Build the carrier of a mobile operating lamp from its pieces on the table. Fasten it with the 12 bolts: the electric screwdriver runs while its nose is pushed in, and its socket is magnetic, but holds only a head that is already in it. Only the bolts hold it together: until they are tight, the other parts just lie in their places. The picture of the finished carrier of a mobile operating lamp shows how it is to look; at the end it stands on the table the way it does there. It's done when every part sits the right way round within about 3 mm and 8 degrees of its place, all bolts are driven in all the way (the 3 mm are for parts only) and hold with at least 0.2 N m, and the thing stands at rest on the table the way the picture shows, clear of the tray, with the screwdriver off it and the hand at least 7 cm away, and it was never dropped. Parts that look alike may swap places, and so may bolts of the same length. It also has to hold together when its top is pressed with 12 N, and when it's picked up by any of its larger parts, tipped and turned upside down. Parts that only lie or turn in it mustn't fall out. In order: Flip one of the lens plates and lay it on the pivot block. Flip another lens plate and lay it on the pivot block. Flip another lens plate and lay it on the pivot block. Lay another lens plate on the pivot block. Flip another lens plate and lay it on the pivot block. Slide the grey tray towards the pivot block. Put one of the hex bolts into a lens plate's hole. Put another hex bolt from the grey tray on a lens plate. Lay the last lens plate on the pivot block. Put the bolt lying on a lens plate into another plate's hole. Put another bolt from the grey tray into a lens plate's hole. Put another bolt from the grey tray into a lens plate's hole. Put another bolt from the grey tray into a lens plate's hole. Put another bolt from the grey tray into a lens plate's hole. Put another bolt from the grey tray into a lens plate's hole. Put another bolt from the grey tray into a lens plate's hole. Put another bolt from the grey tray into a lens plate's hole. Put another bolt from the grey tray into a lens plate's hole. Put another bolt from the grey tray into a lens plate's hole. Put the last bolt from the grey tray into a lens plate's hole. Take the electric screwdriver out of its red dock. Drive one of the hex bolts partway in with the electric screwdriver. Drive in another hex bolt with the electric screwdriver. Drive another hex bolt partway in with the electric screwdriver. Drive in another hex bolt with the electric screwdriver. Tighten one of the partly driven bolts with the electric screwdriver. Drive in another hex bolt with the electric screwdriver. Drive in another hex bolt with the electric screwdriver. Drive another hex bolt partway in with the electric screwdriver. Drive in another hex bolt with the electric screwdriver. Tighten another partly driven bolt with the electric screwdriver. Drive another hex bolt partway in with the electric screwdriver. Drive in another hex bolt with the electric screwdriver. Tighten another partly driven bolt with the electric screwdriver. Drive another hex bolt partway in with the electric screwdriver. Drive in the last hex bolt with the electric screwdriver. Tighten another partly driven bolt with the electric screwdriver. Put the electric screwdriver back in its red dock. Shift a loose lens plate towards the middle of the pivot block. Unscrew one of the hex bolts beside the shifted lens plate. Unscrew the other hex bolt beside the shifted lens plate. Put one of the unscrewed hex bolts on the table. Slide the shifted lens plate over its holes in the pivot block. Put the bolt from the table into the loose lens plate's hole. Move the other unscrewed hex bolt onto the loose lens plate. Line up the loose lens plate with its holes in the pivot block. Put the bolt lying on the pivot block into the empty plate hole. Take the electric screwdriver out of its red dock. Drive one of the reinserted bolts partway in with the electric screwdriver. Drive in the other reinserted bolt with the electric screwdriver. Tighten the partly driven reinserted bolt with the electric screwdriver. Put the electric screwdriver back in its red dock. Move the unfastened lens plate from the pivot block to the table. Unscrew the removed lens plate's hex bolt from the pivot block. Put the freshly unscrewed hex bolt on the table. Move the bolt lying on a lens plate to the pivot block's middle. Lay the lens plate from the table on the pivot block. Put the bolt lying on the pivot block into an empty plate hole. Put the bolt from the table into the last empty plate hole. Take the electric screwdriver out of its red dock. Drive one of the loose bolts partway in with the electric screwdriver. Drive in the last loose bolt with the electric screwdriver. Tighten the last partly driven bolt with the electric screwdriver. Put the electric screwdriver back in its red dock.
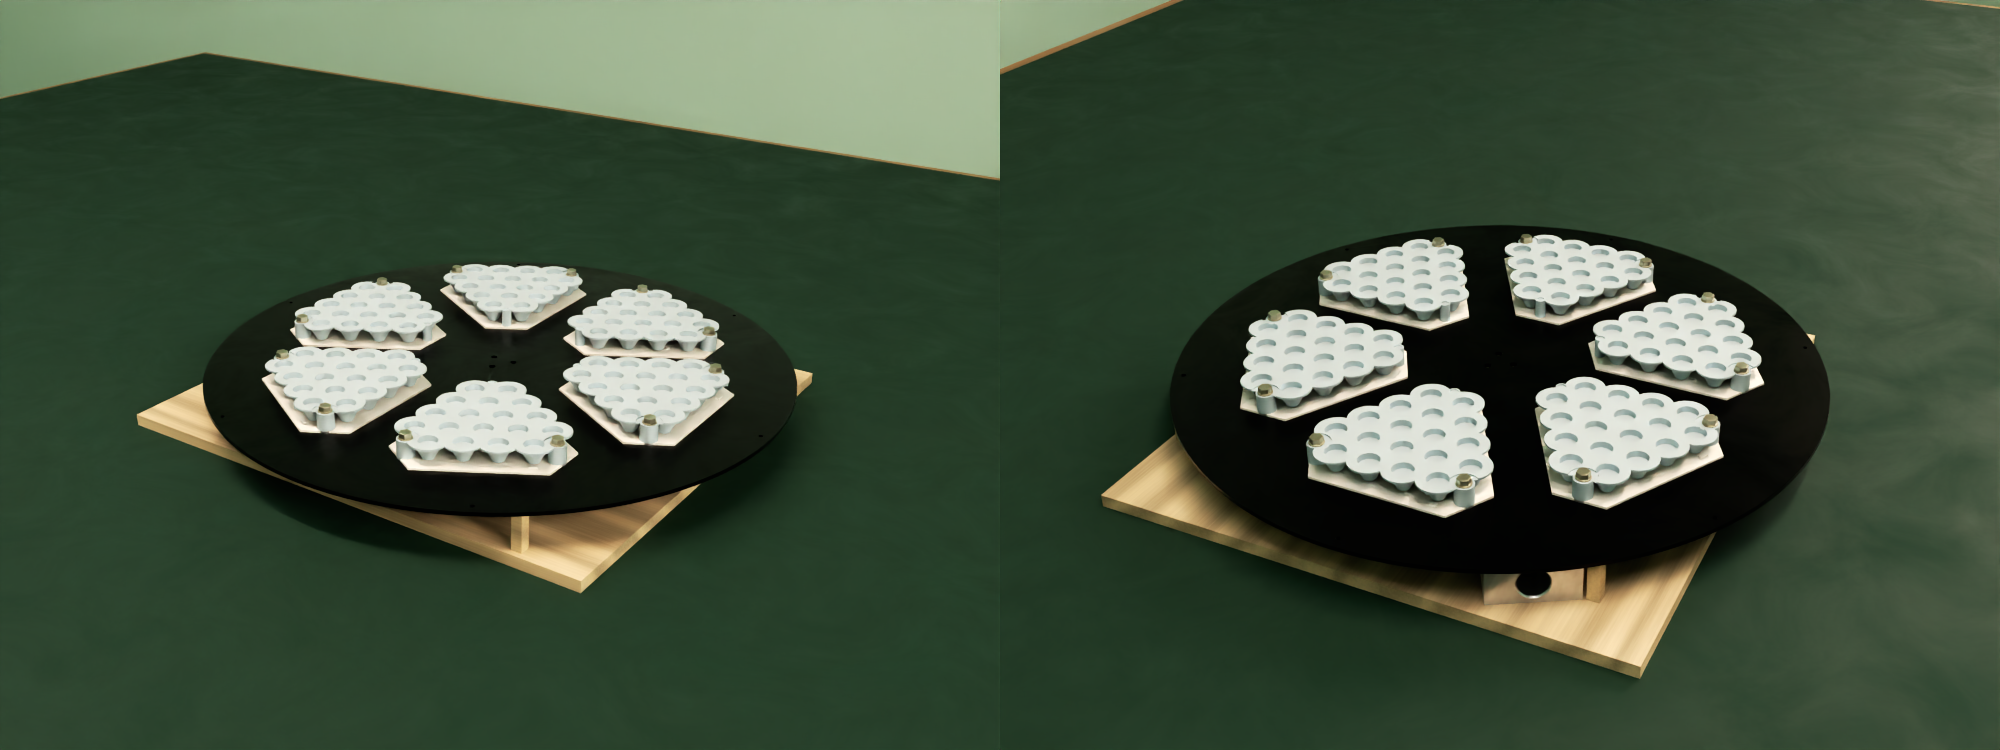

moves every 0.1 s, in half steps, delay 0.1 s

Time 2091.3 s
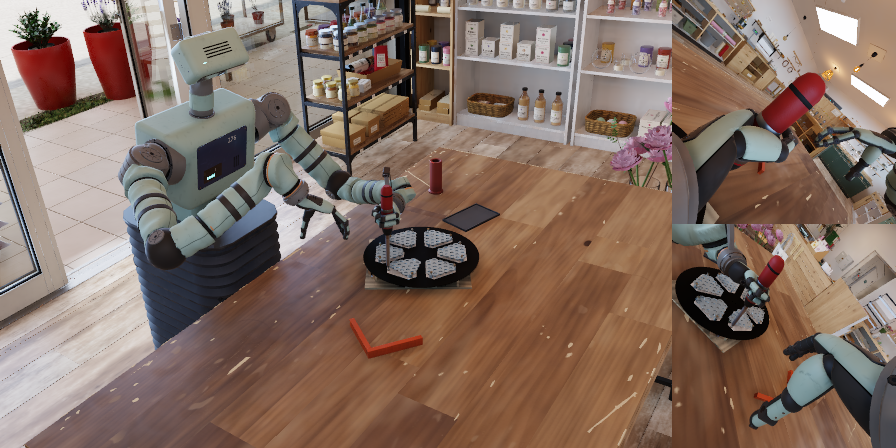C529 R478700598502600500600498495081t513489603i518587605m503589605e394686569 L509709621417494444445492583000t529447586i517470559m505470557e487729723

L499500501
L500500500
L500502500
L499504501
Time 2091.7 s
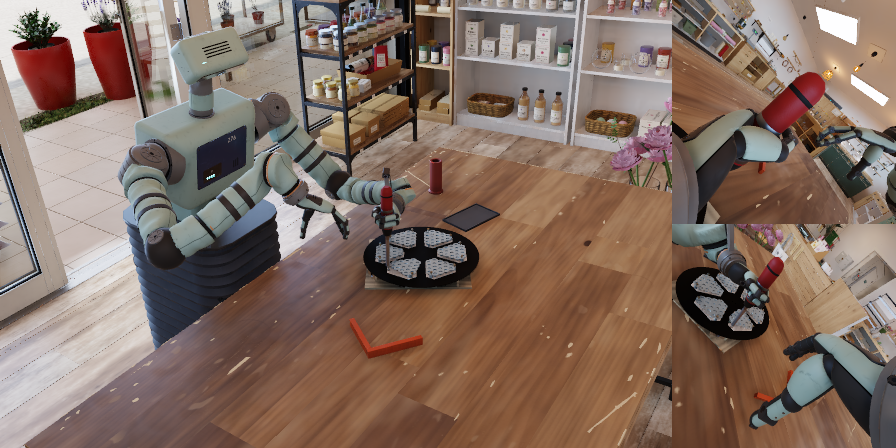C529 R478700599502600500600498495081t513489603i518587605m503589605e394686569 L509709621417494444445492583000t529447586i517470559m505470557e487729723

L499496501
L499494501500500500500m500492492
hold
L499496501
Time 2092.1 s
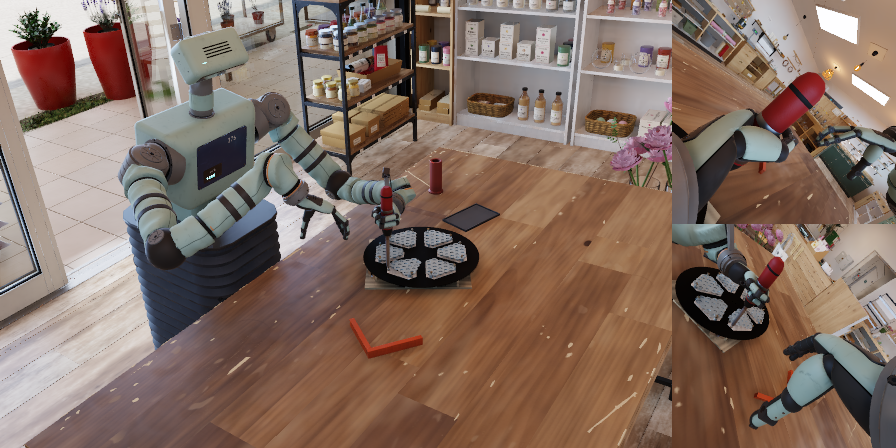C529 R478700598502600500600498495081t513489603i518587605m503589605e394687569 L509709621417494444445492583000t529447586i517470559m505470557e487729723

hold
hold
hold
hold
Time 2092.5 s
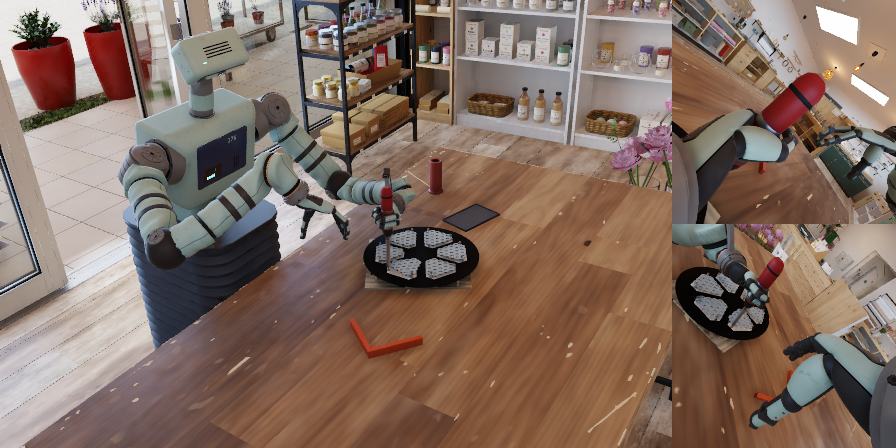C529 R478700598502600500600498496081t513489603i518587605m503589605e394686569 L509709621417494444445492583000t529447586i517470559m505470557e487729723

hold
hold
Li501492489
Lm500492491
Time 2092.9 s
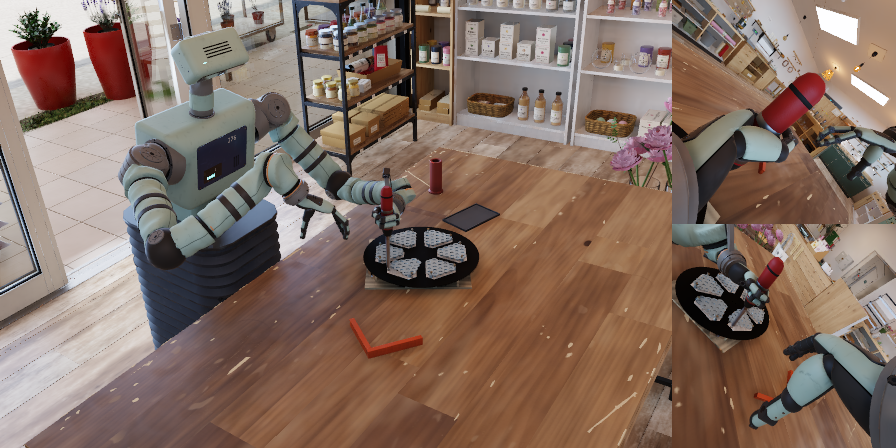C529 R478700598502600500600498496081t513489603i518587605m503589605e394686569 L509709621417494444445492583000t529447586i517470559m505470557e487729723

hold
hold
hold
hold
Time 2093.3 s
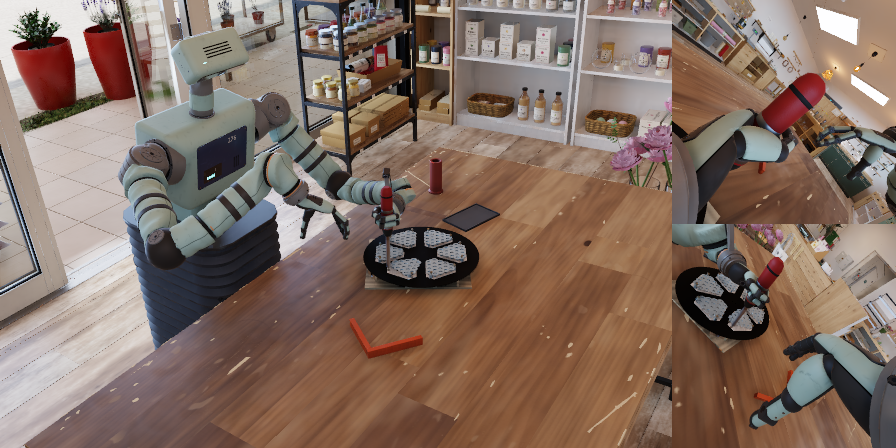C529 R478700598502600500600498495081t513489603i518587605m503589605e394686569 L509709621417494444445492583000t529447586i516470559m504470557e487729723

hold
hold
hold
hold
hold
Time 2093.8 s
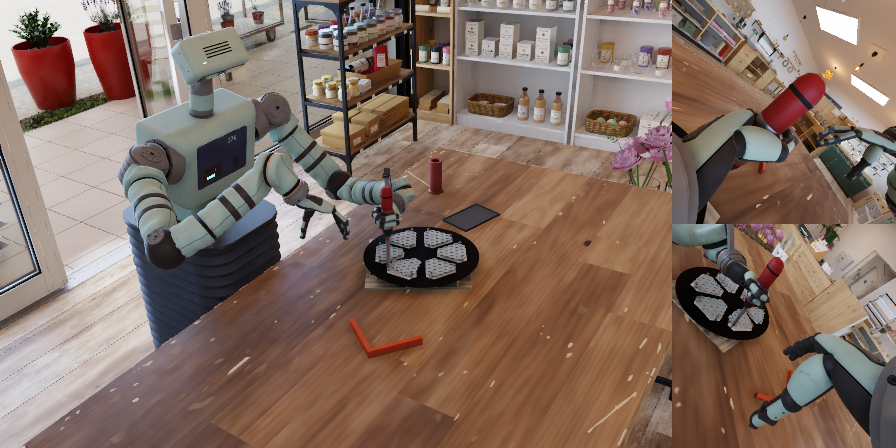C529 R478700598502600500600498496081t513489603i518587605m503589605e394686569 L509709621417494444445492583000t529447586i516470559m504470557e487729723

hold
hold
hold
hold
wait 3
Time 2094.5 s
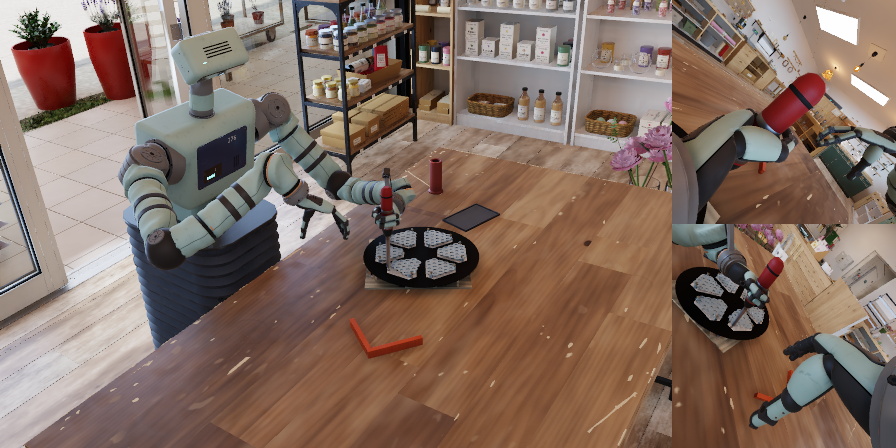C529 R478700598502600500600498495081t513489603i518587605m503589605e394686569 L509709621417494444445492583000t529447586i516470559m504470557e487729723

hold
hold
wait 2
Lm500492492
hold
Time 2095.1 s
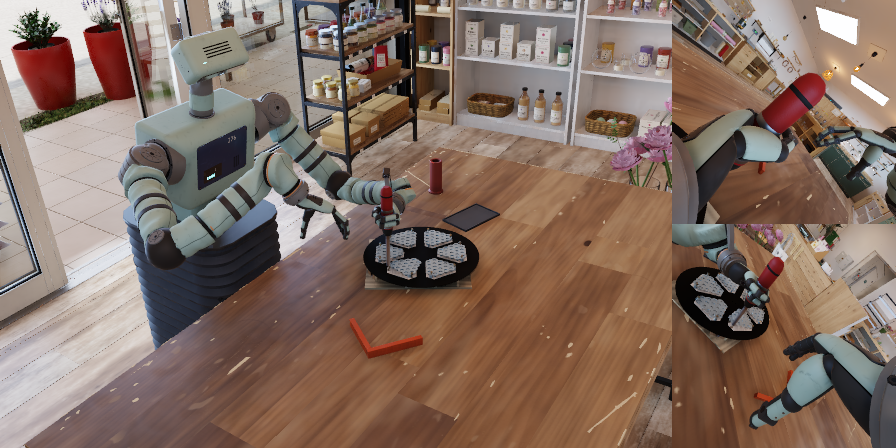C529 R478700599502600500600498496081t513489603i518587605m503589605e394686569 L509709621417494444445492583000t529447586i516470559m504470557e487729723

hold
hold
hold
hold
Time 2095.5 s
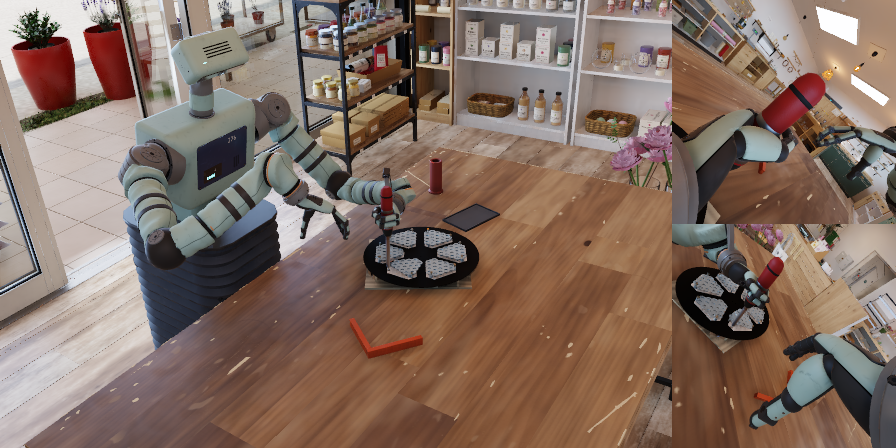C529 R478700598502600500600498495081t513489603i518587605m503589605e394686569 L509709621417494444445492583000t529447586i516470559m504470557e487729723

hold
hold
hold
hold
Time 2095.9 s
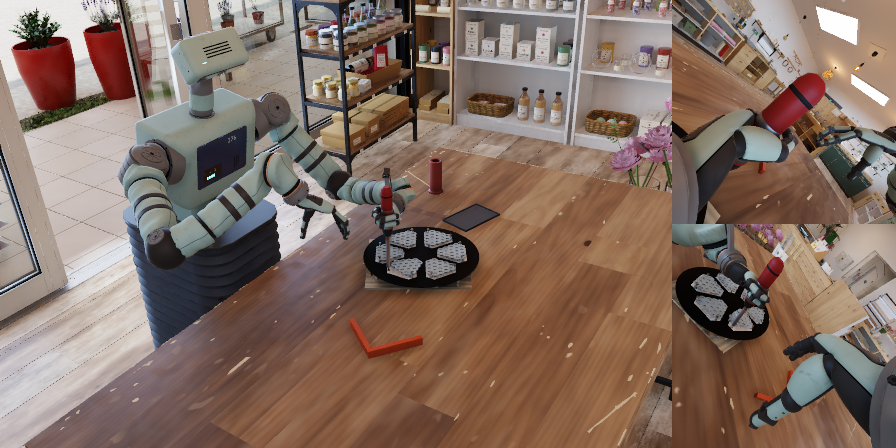C529 R478700599502600500600498496081t513489603i518587605m503589605e394686569 L509709621417494444445492583000t529447586i516470559m504470557e487729723

hold
Lm501492491
hold
hold
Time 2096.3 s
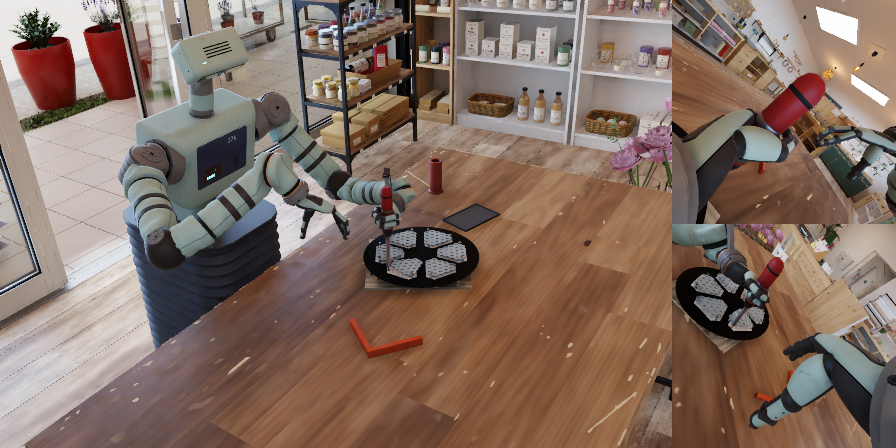C529 R478700598502600500600498496081t513489603i518587605m503589605e394686569 L509709621417494444445492583000t529447586i516470559m505470557e487729723

hold
hold
hold
hold
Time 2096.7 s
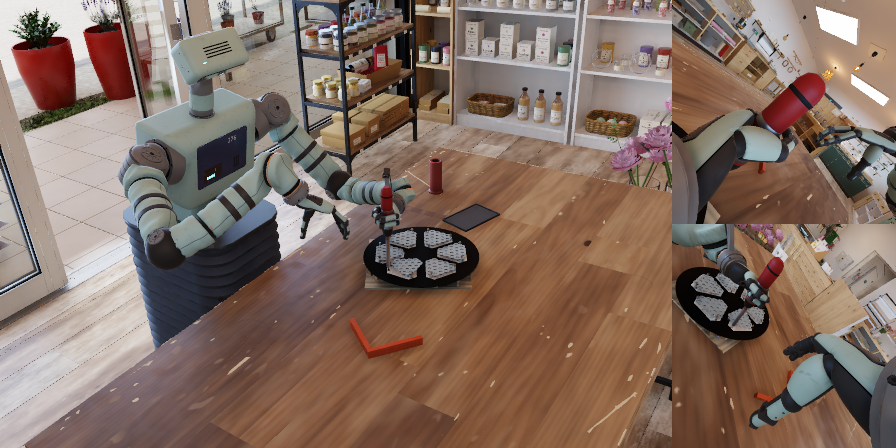C529 R478700598502600500600498496081t513489603i518587605m503589605e394686569 L509709621417494444445492583000t529447586i516470559m505470557e487729723

Li502492488
hold
hold
hold
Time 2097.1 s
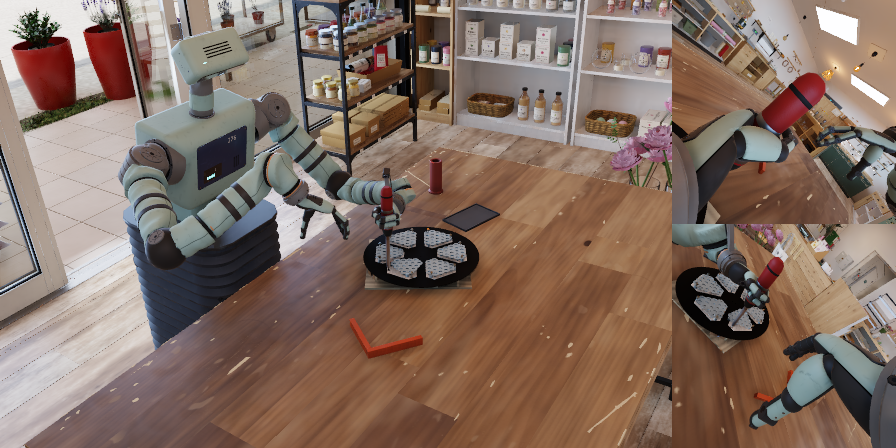C529 R478700598502600500600498496081t513489603i518587605m503589605e394686569 L509709621417494444445492583000t529447586i517470559m505470557e487729723

hold
hold
hold
hold
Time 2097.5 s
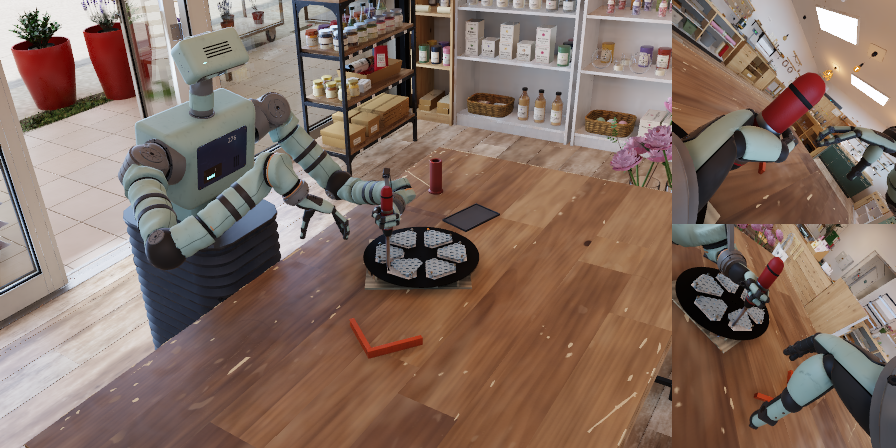C529 R478700598502600500600498495081t513489603i518587605m503589605e394686569 L509709621417494444445492583000t529447586i517470559m505470557e487729723

hold
hold
hold
Lm500492492
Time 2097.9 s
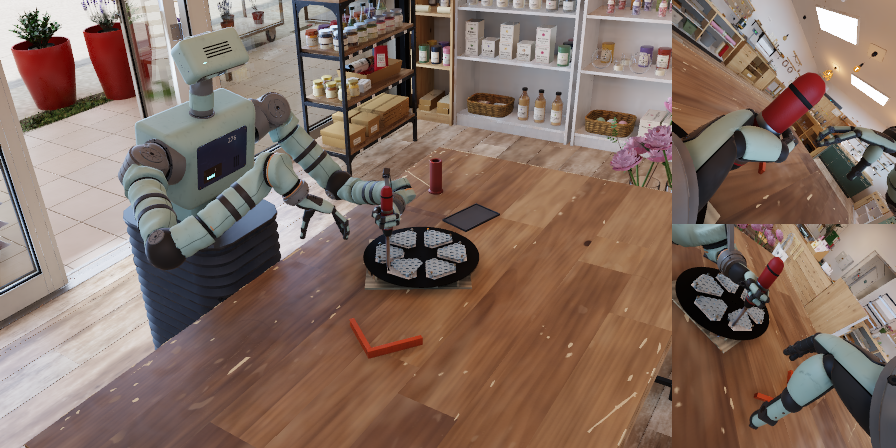C529 R478700598502600500600498495081t513489603i518587605m503589605e394686569 L509709621417494444445492583000t529447586i517470559m505470557e487729723

hold
hold
hold
hold
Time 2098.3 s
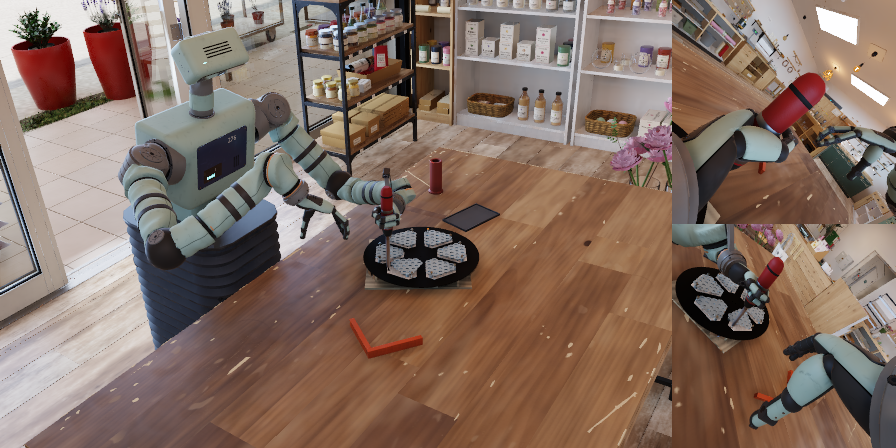C529 R478700598502600500600498495081t513489603i518587605m503589605e394686569 L509709621417494444445492583000t529447586i517470559m505470557e487729723

L499496501
hold
L499498501
hold
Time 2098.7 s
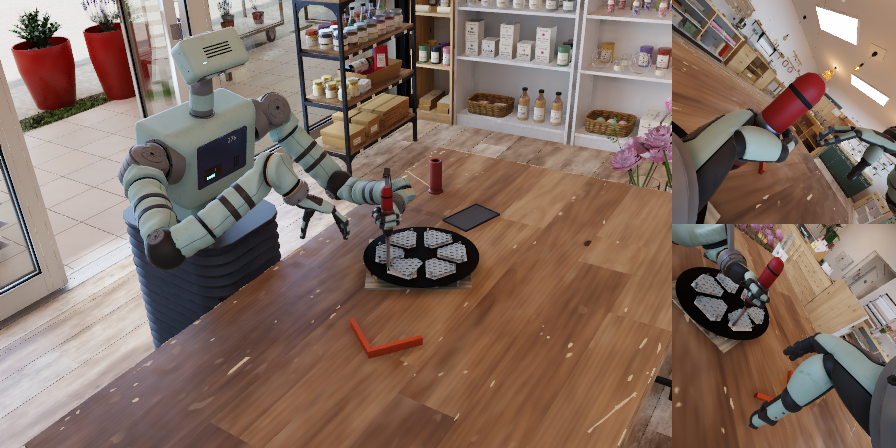C529 R478700598502600500600498495081t513489603i518587605m503589605e394686569 L509709621417494444445492583000t529447586i517470559m505470557e487729723

hold
L497498500
hold
hold
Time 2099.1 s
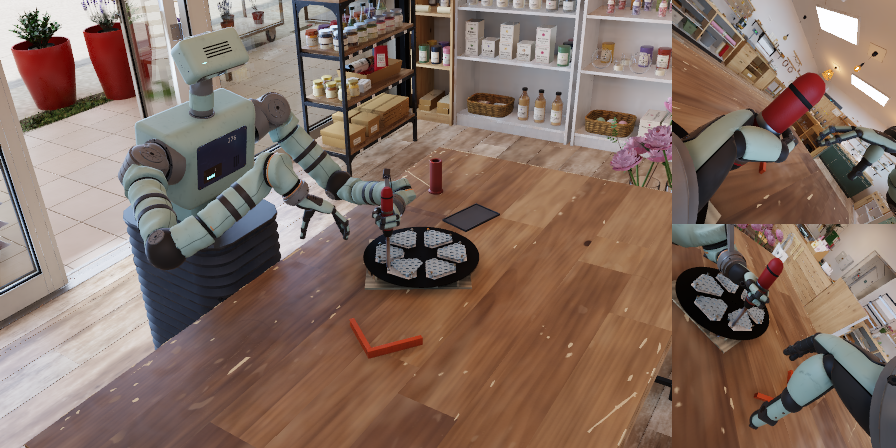C529 R478700598502600500600498495081t513489603i518587605m503589605e394686569 L509710621417494444445492583000t529447586i517470559m505470557e487729723

hold
hold
Lm500492491
hold
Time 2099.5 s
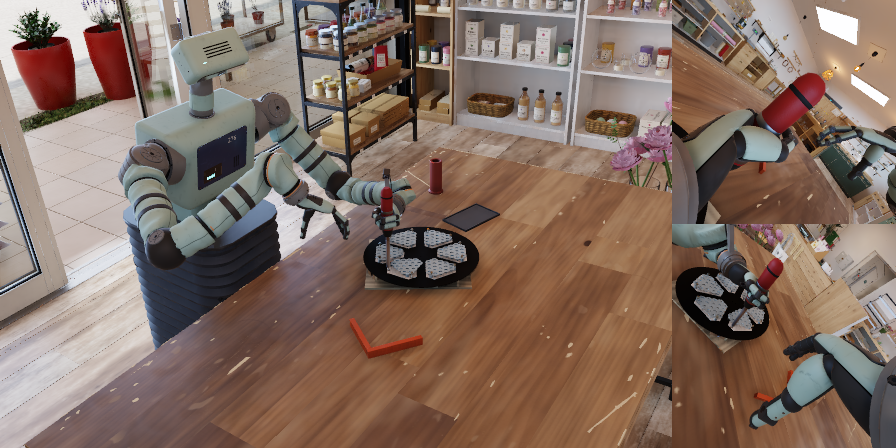C529 R478700599502600500600498496081t513489603i518587605m503589605e394686569 L509710621417494444445492583000t529447586i517470559m505470557e487729723

hold
hold
Li501491489
hold
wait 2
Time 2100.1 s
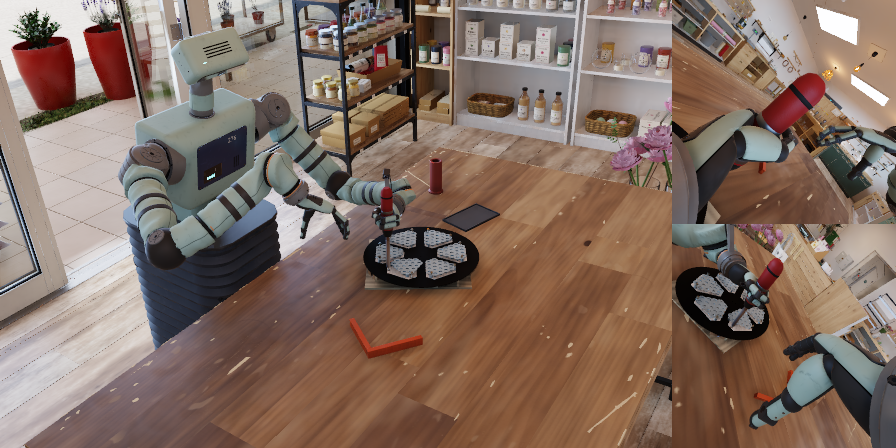C529 R478700598502600500600498495081t513489603i518587605m503589605e394686569 L509710621417494444445492583000t529447586i516470559m504470557e487729723

hold
hold
hold
hold
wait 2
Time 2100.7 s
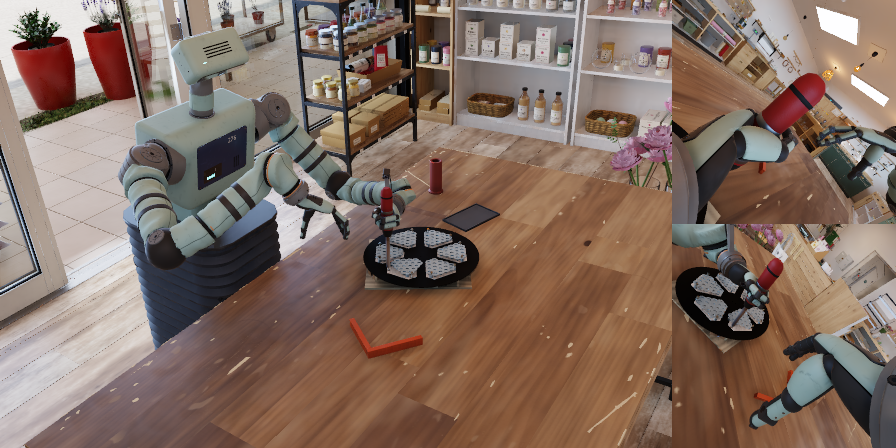C529 R478700598502600500600498496081t513489603i518587605m503589605e394686569 L509710621417494444445492583000t529447586i516470559m504470557e487729723

hold
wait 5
Lm501492492
hold
Li502492489
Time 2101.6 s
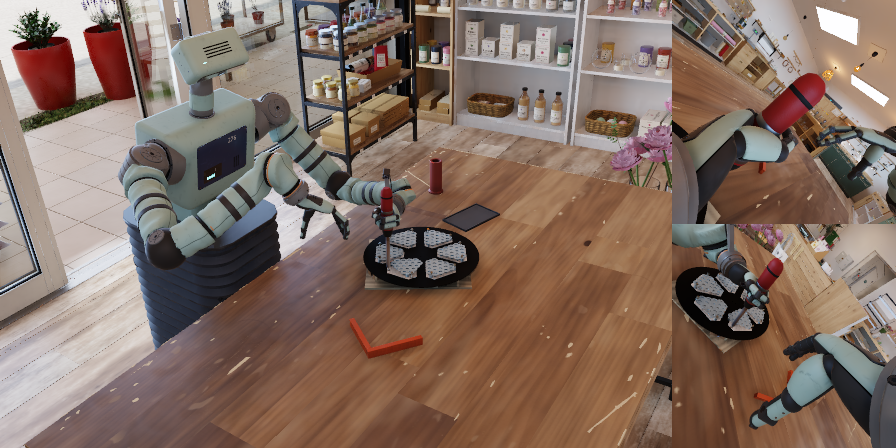C529 R478700598502600500600498495081t513489603i518587605m503589605e394686569 L509710621417494444445492583000t529447586i516470559m505470557e487729723

hold
hold
hold
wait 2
Li502492488
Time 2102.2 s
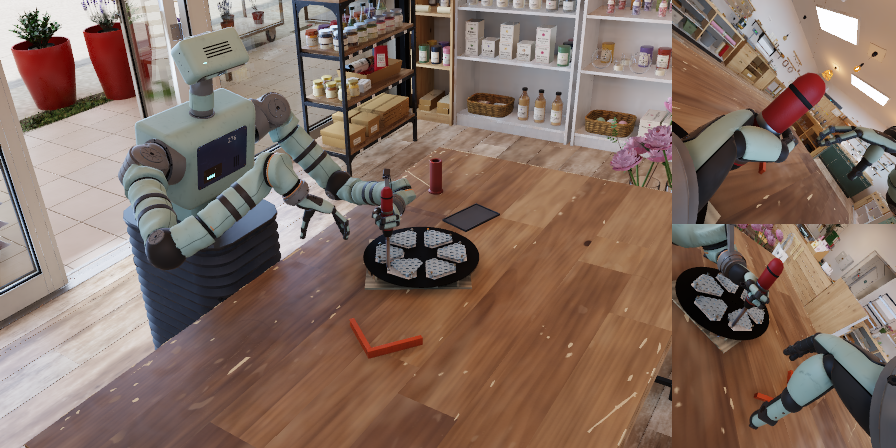C529 R478700598502600500600498496081t513489603i518587605m503589605e394686569 L509710621417494444445492583000t529447586i517470559m505470557e487729723

hold
hold
hold
hold
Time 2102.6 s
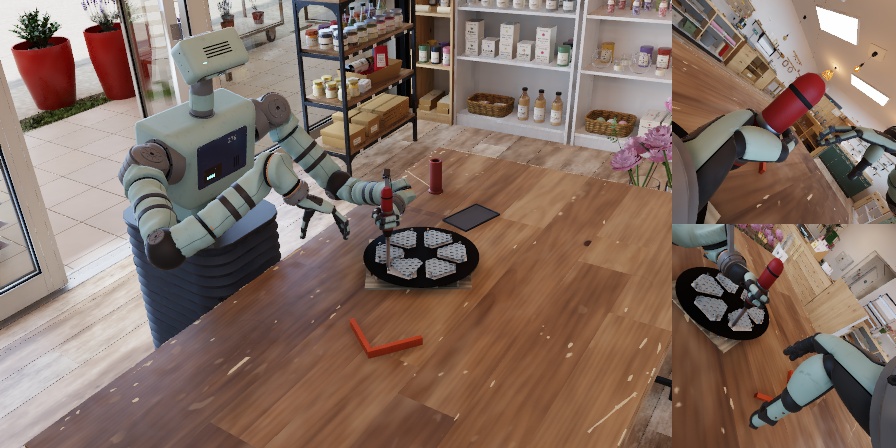C529 R478700598502600500600498496081t513489603i518587605m503589605e394686569 L509710621417494444445492583000t529447586i517470559m505470557e487729723

hold
L499496501500496497500m500492492
L500496500500490497500
L499496499500486500500
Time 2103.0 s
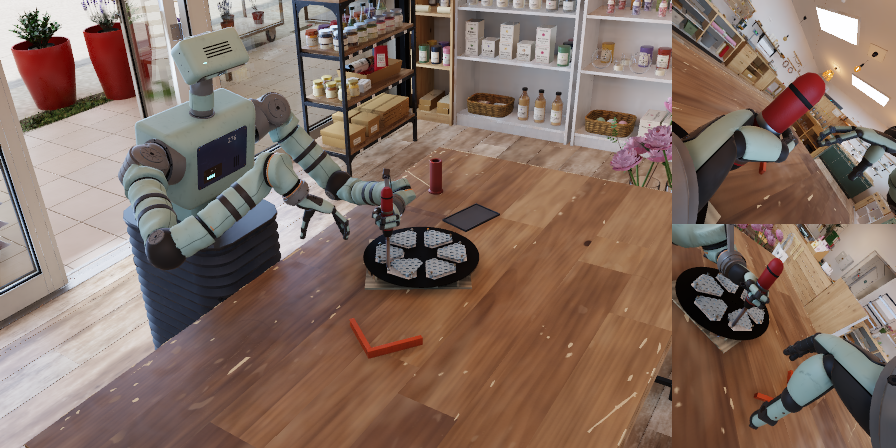C529 R478700598502600500600498496081t513489603i518587605m503589605e394686569 L509710621419494442443492581000t529447586i517470559m505470557e486730724

L500496497500484500500i501492488
L501496496500482500500
L501496496500482500500
L500498497500482500500
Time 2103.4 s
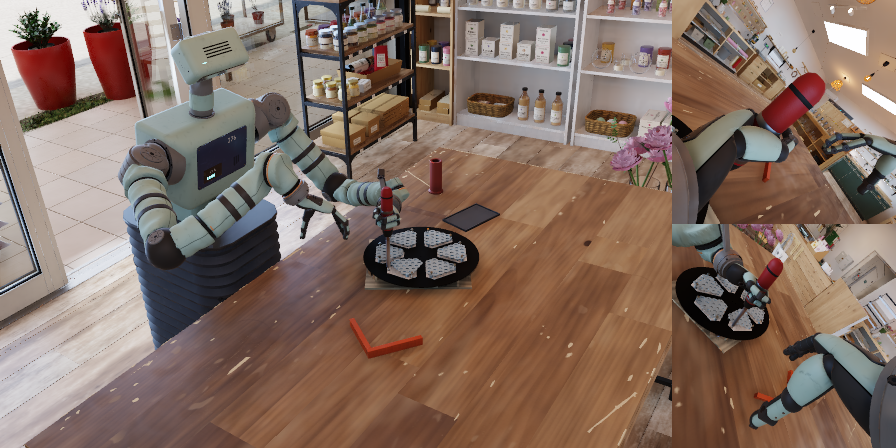C529 R478700599502600500600498495081t513489603i518587605m503589605e394686569 L510710619427494432433492574000t529447586i517470559m505470557e483732725

L501498499501482499500
L501498499501482499500m500492491
L503498497499482499500
L503496497497486500500
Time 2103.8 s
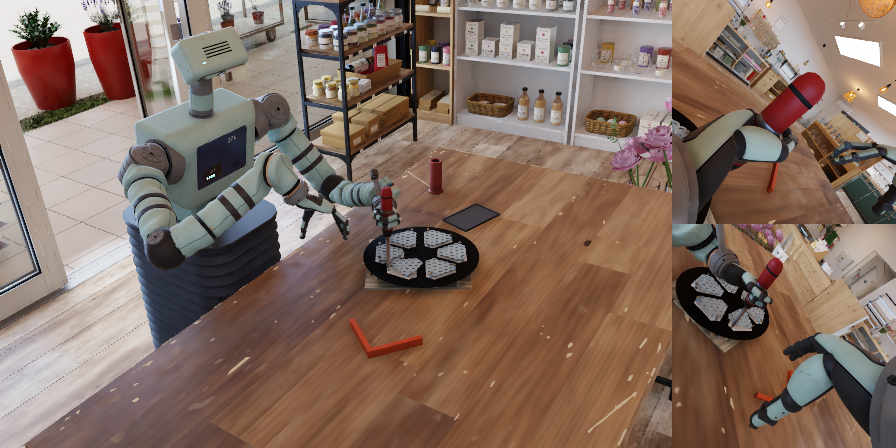C529 R478700599502600500600498495081t513489603i518587605m503589605e394686569 L511710619437495423423492563000t529447586i516470559m505470557e481734727

L501496499499492501500
L500496500500496500500
hold
hold
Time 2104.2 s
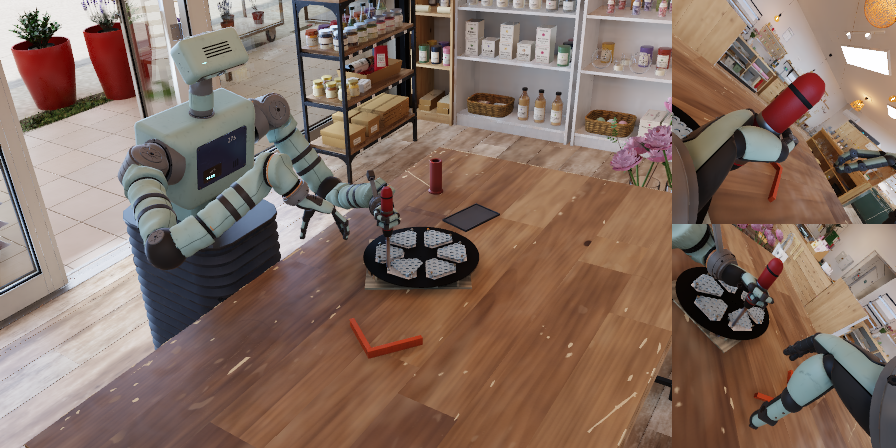C529 R478700598502600500600498495081t513489603i518587605m503589605e394687569 L512710618441494419420492559000t529447586i516470559m504470557e479735726

hold
hold
hold
hold
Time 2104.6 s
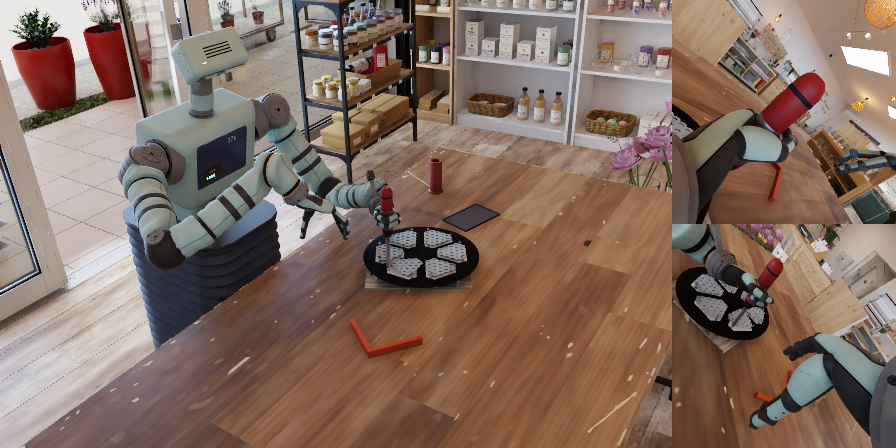C529 R478700599502600500600498496081t513489603i518587605m503589605e394686569 L512710618441494419420492559000t529447586i516470559m504470557e479735726

hold
hold
hold
hold
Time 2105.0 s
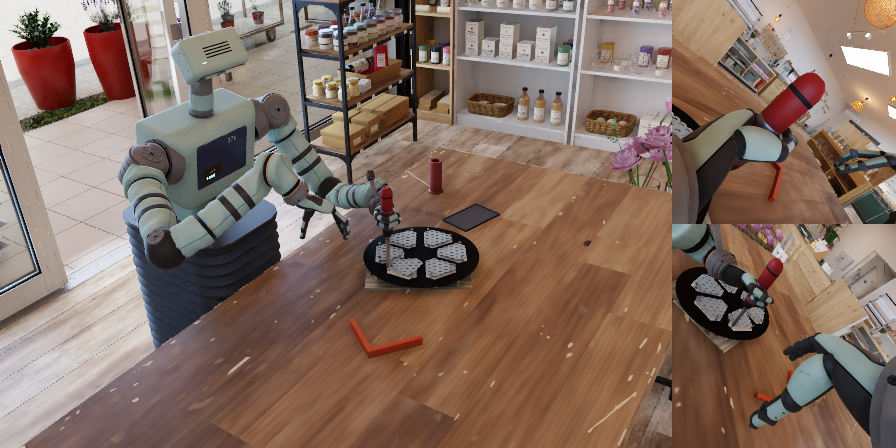C529 R478700598502600500600498495081t513489603i518587605m503589605e394686569 L512710618441494419420492559000t529447586i516470559m504470557e479735726

hold
hold
hold
hold
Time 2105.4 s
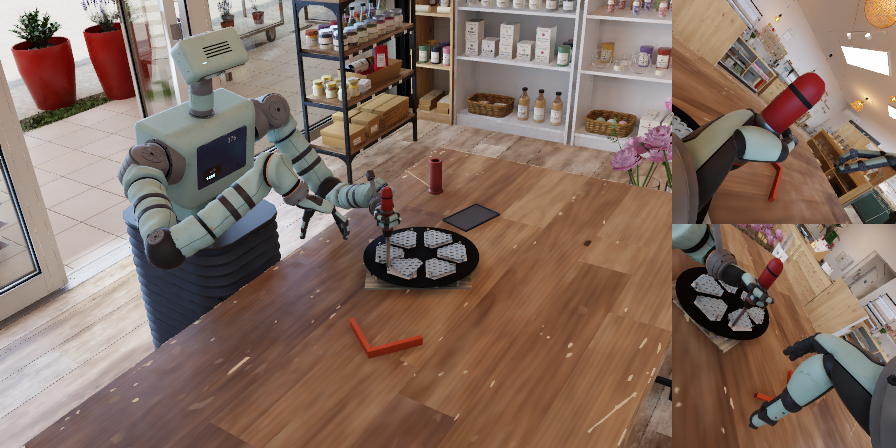C529 R478700598502600500600498496081t513489603i518587605m503589605e394686569 L512710618441494419420492559000t529447586i516470559m504470557e479735726

hold
hold
hold
hold
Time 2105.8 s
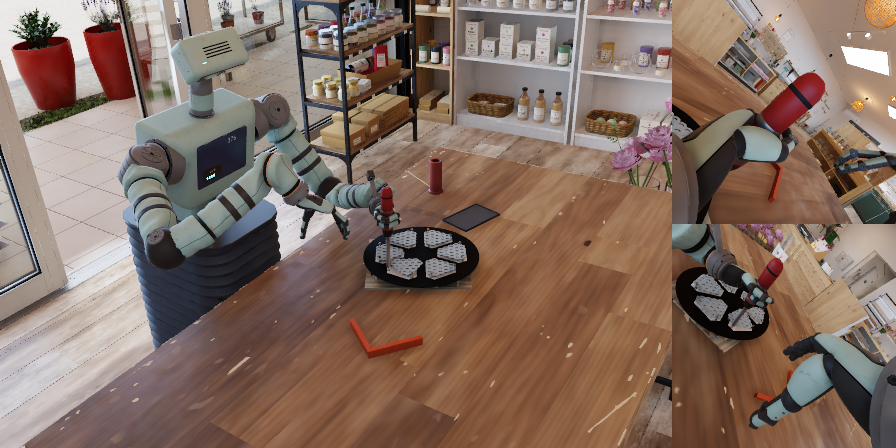C529 R478700598502600500600498495081t513489603i518587605m503589605e394686569 L512710618441494419420492559000t529447586i516470559m504470557e479735726

Lm500492492
hold
Li502491489
hold
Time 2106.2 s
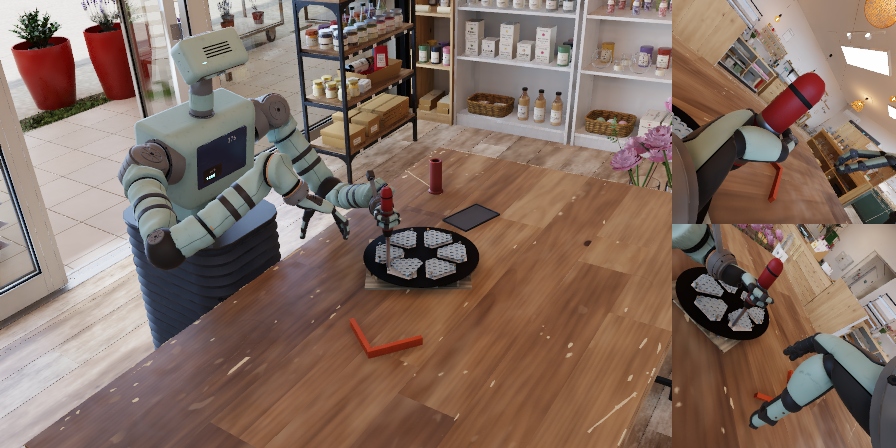C529 R478700598502600500600498495081t513489603i518587605m503589605e394686569 L512710618441494419420492559000t529447586i516470559m504470557e479735726

hold
hold
hold
hold
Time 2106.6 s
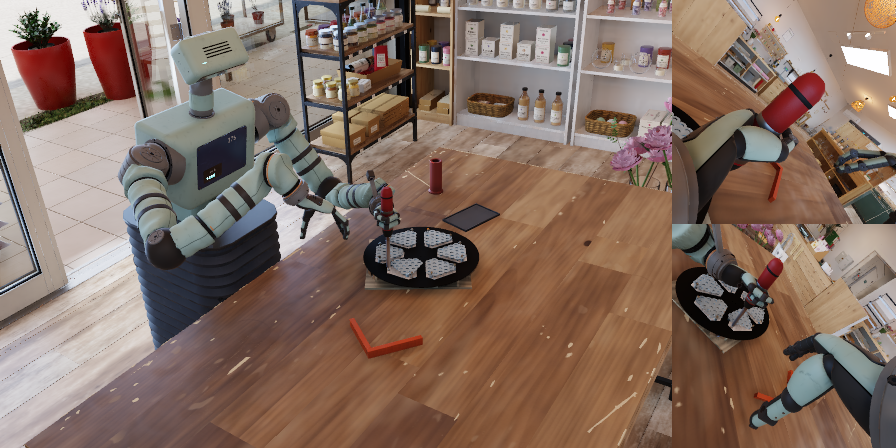C529 R478700598502600500600498496081t513489603i518587605m503589605e394686569 L512710618441494419420492559000t529447586i517470559m504470557e479735726

hold
hold
Lm501492492
hold
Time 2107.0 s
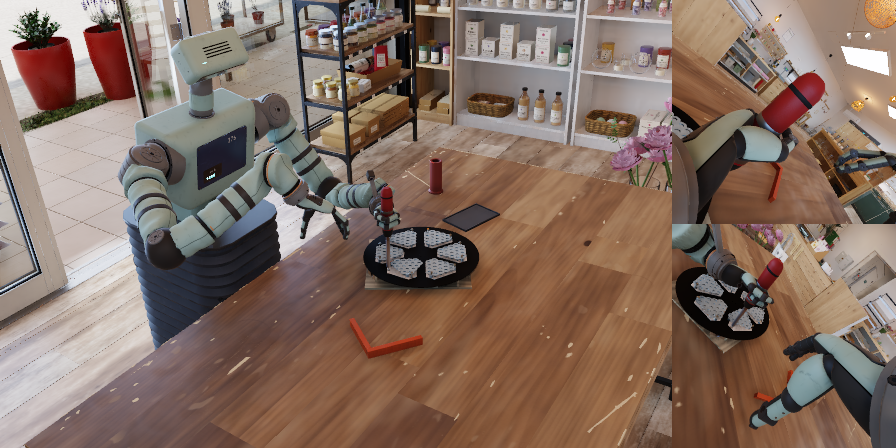C529 R478700598502600500600498496081t513489603i518587605m503589605e394686569 L512710618441494419420492559000t529447586i517470559m505470557e479735726

hold
hold
hold
hold
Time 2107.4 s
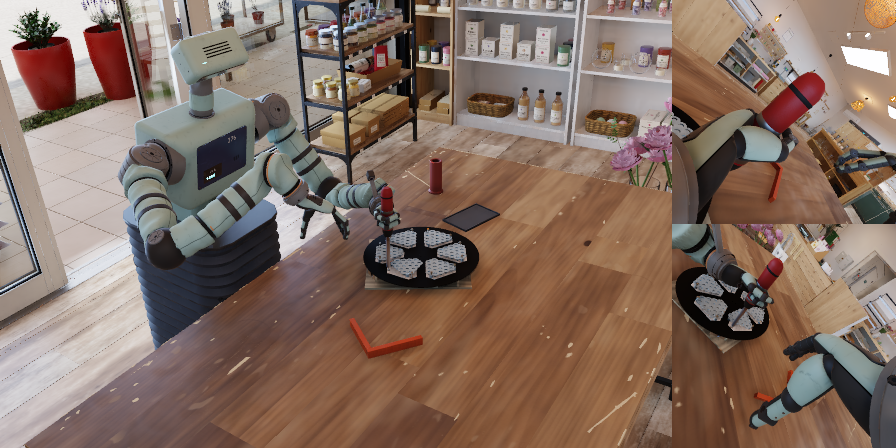C529 R478700598502600500600498496081t513489603i518587605m503589605e394686569 L512710618441494419420492559000t529447586i517470559m505470557e479735726

Li501492488
hold
hold
L499498501500496500500
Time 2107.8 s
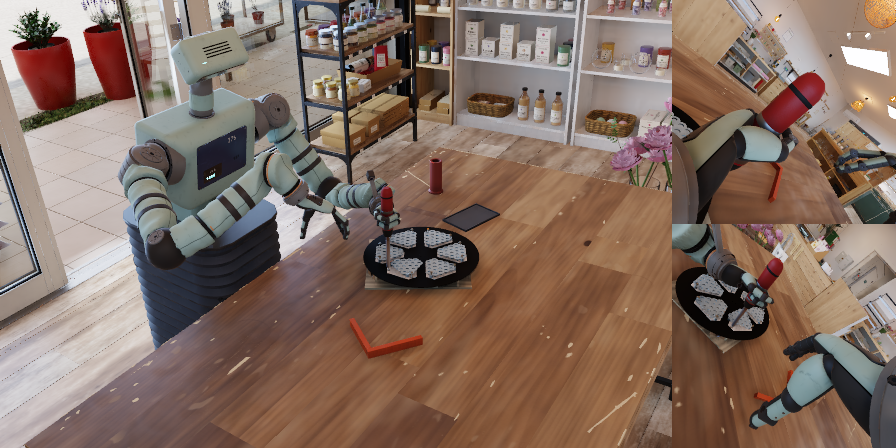C529 R478700598502600500600498495081t513489603i518587605m503589605e394686569 L512710618441494419420492559000t529447586i516470559m505470557e479735726

L500498500500492500500m500492491
L501498499501488499500
L501498499500484500500
L503496497499482499500
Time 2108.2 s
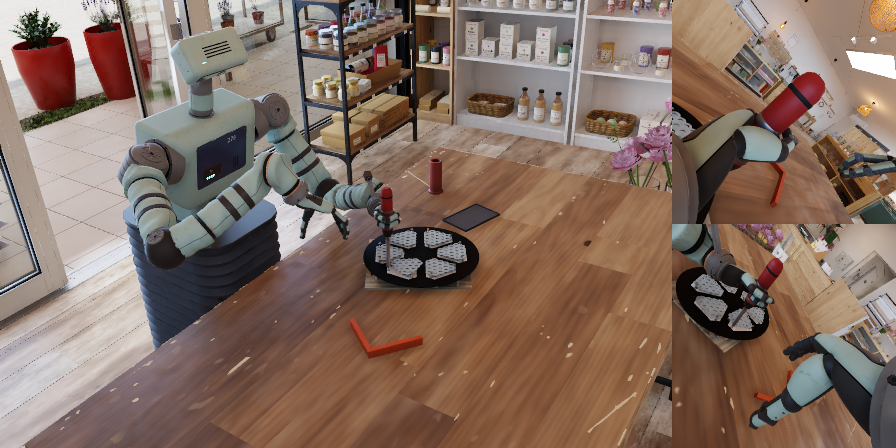C529 R478700599502600500600498495081t513489603i518587605m503589605e394686569 L512710618449494414415492551000t529447586i516470559m505470557e476737726

L503496497499480499500
L501496499499480501500e469512483
L501496499500482500500e479508490
L503496500499486499500
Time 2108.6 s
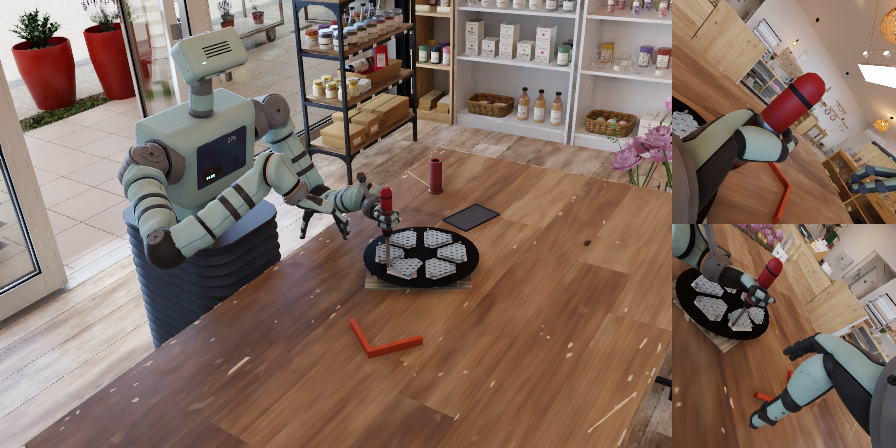C529 R478700598502600500600498495081t513489603i518587605m503589605e394686569 L514710617462494408408492539000t529447586i516470559m505470557e470740723

L503496500500490500500m500492492e489502491
L500496500500494500500
L499496501
hold
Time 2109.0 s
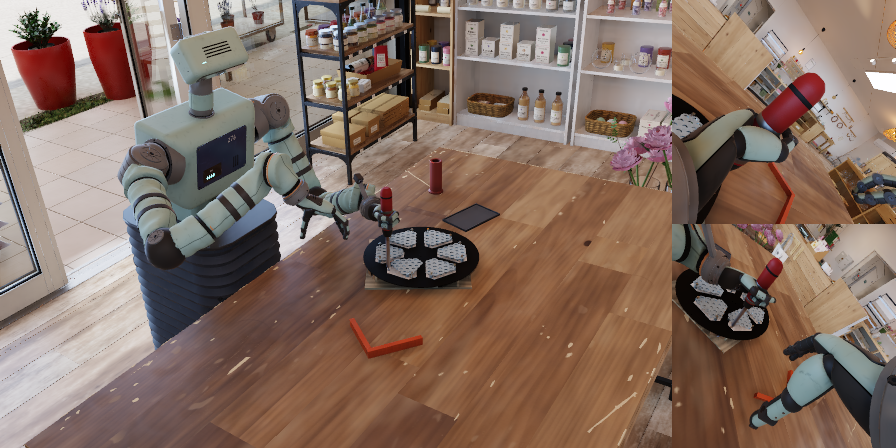C529 R478700598502600500600498495081t513489603i518587605m503589605e394686569 L514710617466494406406492534000t529447586i516470559m505470557e467740721

hold
hold
hold
hold
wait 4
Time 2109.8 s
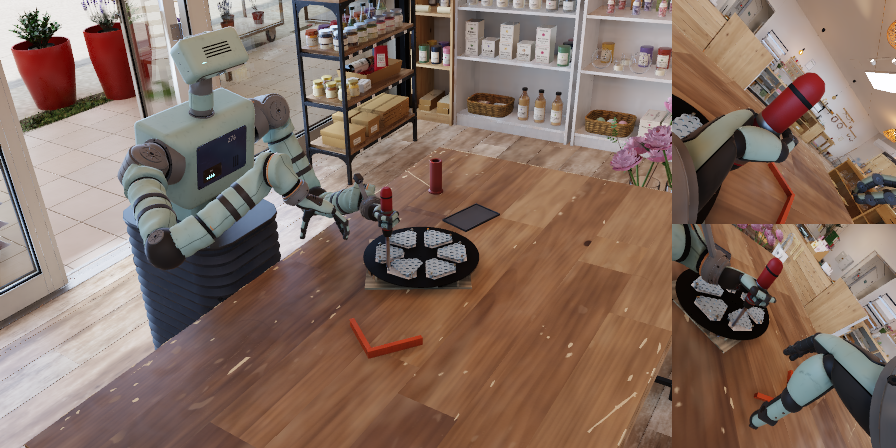C529 R478700598502600500600498496081t513489603i518587605m503589605e394686569 L514710617466494406406492534000t529447586i516470559m505470557e467740721

hold
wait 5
Li502492489
hold
hold
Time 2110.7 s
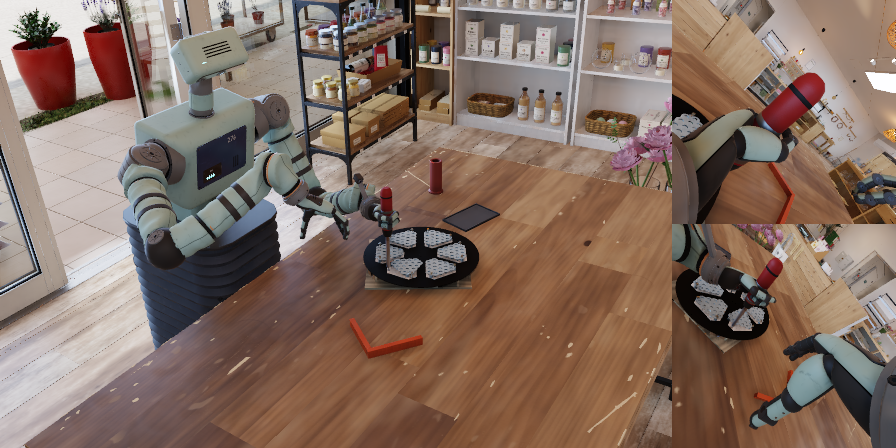C529 R478700598502600500600498495081t513489603i518587605m503589605e394686569 L514710617466494406406492534000t529447586i517470559m505470557e467740721

hold
hold
hold
hold
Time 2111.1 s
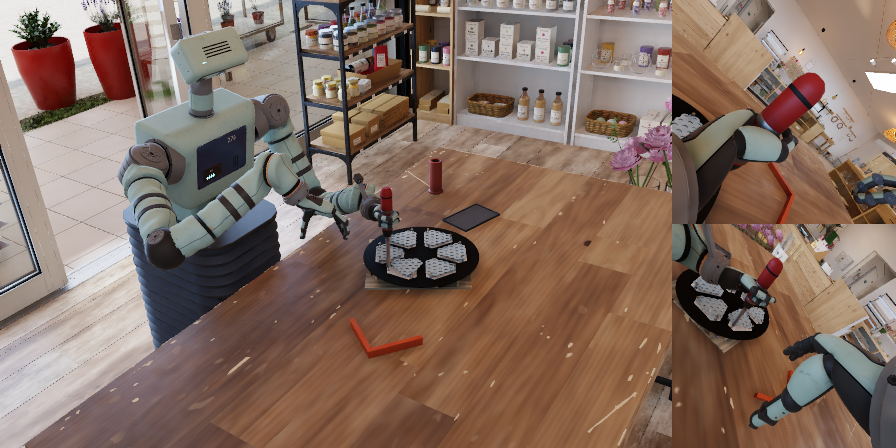C529 R478700598502600500600498495081t513489603i518587605m503589605e394686569 L514710617466494406406492534000t529447586i517470559m505470557e468740721

hold
Le513496504
L497494500
L499490501e517494506
